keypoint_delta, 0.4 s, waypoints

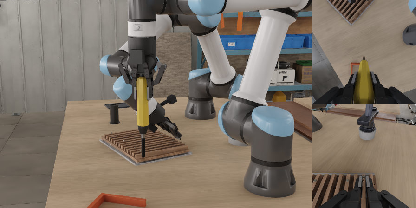R 67 461 1508, 63 69 36, 49 0 -87, 6. L -37 238 1176, 0 100 1, 96 0 -26, 29. Camera 539, 0 23 97, 100 0 0

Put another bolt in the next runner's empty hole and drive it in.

R497507500503501497499501505 L500499500491500503509500498
